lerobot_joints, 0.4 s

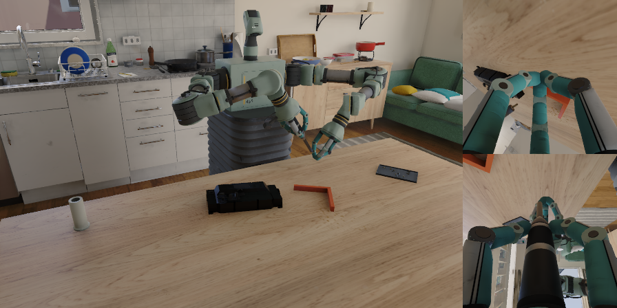R joints 87 35 -71 112 -103 86 83, 447 -12 207, -1 58 -81, -86 41 30, 23, tips 0 -20 145, 18 10 146, -15 8 145. L joints 93 49 -104 118 -92 54 136, 429 95 77, -1 -58 -81, 0 81 -58, 0, tips 0 7 147, 4 -3 146, -5 -3 146. Torso joints 261. Base. Camera 1375 -708 625, -83 38 -41, 42 91 -1
{"right_j1.pos": 86.7, "right_j2.pos": 34.9, "right_j3.pos": -70.8, "right_j4.pos": 112.2, "right_j5.pos": -103.2, "right_j6.pos": 85.7, "right_j7.pos": 83.3, "right_grip.pos": 16, "right_thumb_x.pos": 0.0, "right_thumb_y.pos": -20.3, "right_thumb_z.pos": 144.7, "right_index_x.pos": 18.5, "right_index_y.pos": 10.3, "right_index_z.pos": 145.6, "right_middle_x.pos": -15.3, "right_middle_y.pos": 8.1, "right_middle_z.pos": 144.7, "left_j1.pos": 92.7, "left_j2.pos": 49.3, "left_j3.pos": -104.5, "left_j4.pos": 118.1, "left_j5.pos": -91.6, "left_j6.pos": 53.6, "left_j7.pos": 136.2, "left_grip.pos": 0, "left_thumb_x.pos": 0.0, "left_thumb_y.pos": 6.7, "left_thumb_z.pos": 146.9, "left_index_x.pos": 4.2, "left_index_y.pos": -3.1, "left_index_z.pos": 145.8, "left_middle_x.pos": -4.5, "left_middle_y.pos": -2.8, "left_middle_z.pos": 146.2, "t1.pos": 261.4, "forward.pos": 0.0, "left.pos": 0.0, "turn_left.pos": 0.0}

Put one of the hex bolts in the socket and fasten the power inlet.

{"right_j1.pos": 93.0, "right_j2.pos": 43.4, "right_j3.pos": -74.4, "right_j4.pos": 109.9, "right_j5.pos": -100.7, "right_j6.pos": 95.8, "right_j7.pos": 70.3, "right_grip.pos": 6, "right_thumb_x.pos": 1.0, "right_thumb_y.pos": -0.3, "right_thumb_z.pos": 133.8, "right_index_x.pos": -9.3, "right_index_y.pos": -5.6, "right_index_z.pos": 126.7, "right_middle_x.pos": 7.7, "right_middle_y.pos": -5.6, "right_middle_z.pos": 128.7, "left_j1.pos": 92.7, "left_j2.pos": 49.3, "left_j3.pos": -104.5, "left_j4.pos": 118.1, "left_j5.pos": -91.6, "left_j6.pos": 53.6, "left_j7.pos": 136.2, "left_grip.pos": 10, "left_thumb_x.pos": 0.0, "left_thumb_y.pos": -10.9, "left_thumb_z.pos": 136.4, "left_index_x.pos": -14.5, "left_index_y.pos": 8.7, "left_index_z.pos": 131.4, "left_middle_x.pos": 15.4, "left_middle_y.pos": 9.2, "left_middle_z.pos": 131.6, "t1.pos": 261.4, "forward.pos": 0.0, "left.pos": -0.1, "turn_left.pos": 0.0}
